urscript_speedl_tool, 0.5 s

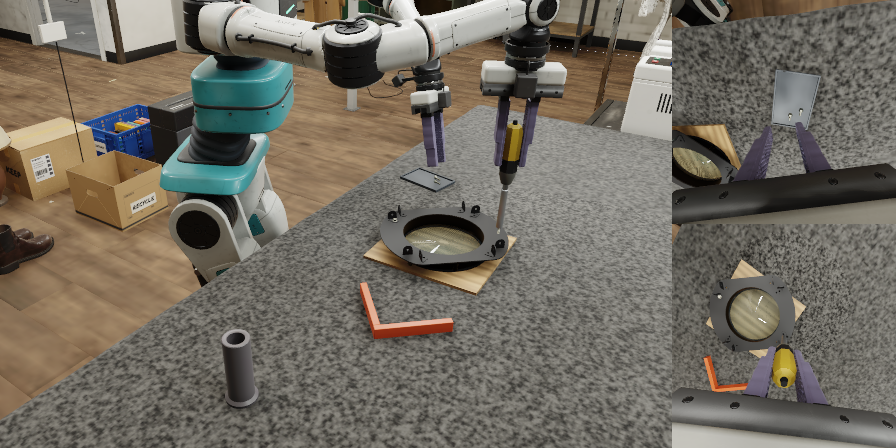R 308 420 978, 0 100 0, 99 0 -11, 29. L 241 572 1324, 14 96 -24, 51 14 85, 40. Base. Camera 1400, 0 49 87, 100 0 0

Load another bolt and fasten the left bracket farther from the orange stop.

speedl(in_tool([0.000, 0.000, 0.001, 0.00, 0.00, 0.00]), a=5) # right
rq_move(217) # right
speedl(in_tool([-0.005, 0.010, 0.023, -0.14, 0.05, 0.47]), a=5) # left
rq_move(176) # left
set_base([0.000, 0.000, 0.000])
